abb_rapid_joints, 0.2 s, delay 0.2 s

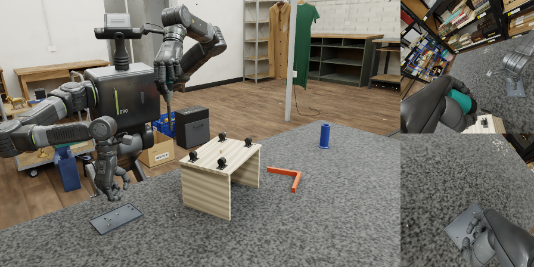R joints 82 53 -76 112 -108 93 -55, 475 -213 79, -7 50 -86, 38 -78 -49, 2, tips 18 35 107, 18 59 108, 6 43 74, -10 40 66, -21 39 59. L joints 131 13 -91 72 111 -71 12, 523 -56 402, 1 2 -100, -64 77 1, 29, tips 15 -20 124, 23 -64 126, 7 -64 125, -10 -43 56, -22 -42 51. Torso joints 208. Base. Camera 1336 -492 600, -77 53 -35, 57 82 -4
T_ROB_R: MoveAbsJ [82.3,53.5,-75.7,111.7,-108.1,93.0,-55.0], vmax, fine, tool0;
T_ROB_R: g_MoveTo 1.5;
T_ROB_R: Set_thumb [17.9,34.7,106.7];
T_ROB_R: Set_index [18.3,59.3,107.7];
T_ROB_R: Set_middle [6.2,43.2,74.4];
T_ROB_R: Set_ring [-9.9,40.5,65.9];
T_ROB_R: Set_little [-21.3,39.4,59.4];
T_ROB_L: MoveAbsJ [131.4,13.2,-90.9,71.8,110.8,-70.7,12.4], vmax, fine, tool0;
T_ROB_L: g_MoveTo 29.4;
T_ROB_L: Set_thumb [15.0,-19.8,124.3];
T_ROB_L: Set_index [23.1,-64.3,125.6];
T_ROB_L: Set_middle [6.6,-64.2,125.3];
T_ROB_L: Set_ring [-10.2,-42.7,56.4];
T_ROB_L: Set_little [-22.0,-41.9,50.8];
Set_torso [208.2];
Set_base [0.0,0.0,0.0];

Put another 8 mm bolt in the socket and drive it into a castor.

T_ROB_R: MoveAbsJ [83.6,56.4,-86.4,121.9,-130.0,90.4,-73.0], vmax, fine, tool0;
T_ROB_R: g_MoveTo 1.6;
T_ROB_R: Set_thumb [17.9,34.8,106.7];
T_ROB_R: Set_index [18.3,59.3,107.6];
T_ROB_R: Set_middle [6.3,43.5,74.0];
T_ROB_R: Set_ring [-9.9,40.5,66.0];
T_ROB_R: Set_little [-21.1,39.5,58.6];
T_ROB_L: MoveAbsJ [131.5,13.2,-90.8,71.6,110.8,-70.9,12.4], vmax, fine, tool0;
T_ROB_L: g_MoveTo 14.2;
T_ROB_L: Set_thumb [17.0,-46.9,116.7];
T_ROB_L: Set_index [21.9,-49.5,120.5];
T_ROB_L: Set_middle [5.5,-52.6,120.1];
T_ROB_L: Set_ring [-10.2,-42.8,56.0];
T_ROB_L: Set_little [-21.4,-41.4,50.7];
